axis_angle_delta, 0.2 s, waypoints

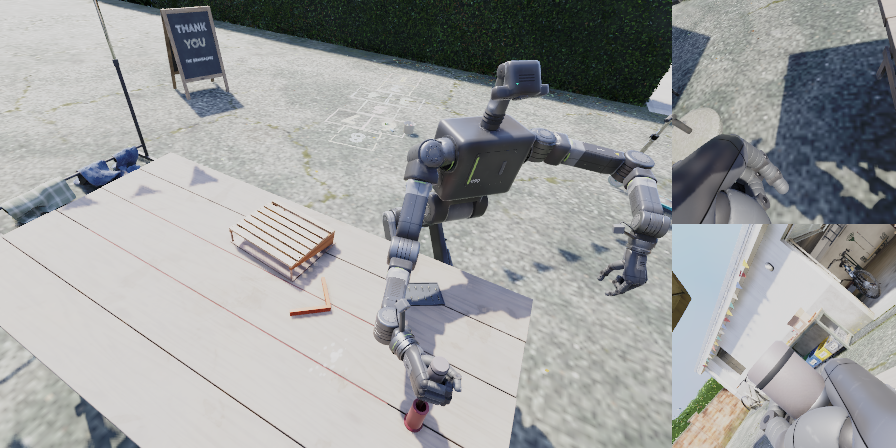R 692 -437 241, 66 75 6, 74 -66 13, 0, tips 35 62 103, 20 37 75, 5 37 75, -9 33 73, -21 32 71. L 472 252 125, -26 -16 -95, -94 26 21, 22, tips 15 -21 124, 15 -73 125, 6 -43 74, -10 -40 66, -21 -39 60. Base. Camera 921 -814 948, -72 24 -65, 27 96 5

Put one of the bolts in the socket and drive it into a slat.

right position: -0.2 0.0 4.1; rotation: -0.82 0.57 -0.06 0.4; thumb: 0.0 1.0 -0.6; index: 0.1 0.8 -1.9; middle: 0.0 0.4 -2.0; ring: 0.0 0.9 -2.4; little: 0.0 0.8 -2.5
left position: -0.1 0.0 0.0; gripper: 2.3; thumb: 0.0 0.1 0.0; index: 0.0 0.1 0.0; middle: 0.0 0.0 0.0; ring: 0.0 0.0 0.0; little: 0.0 0.0 0.0
base: 0.0 0.0 0.0
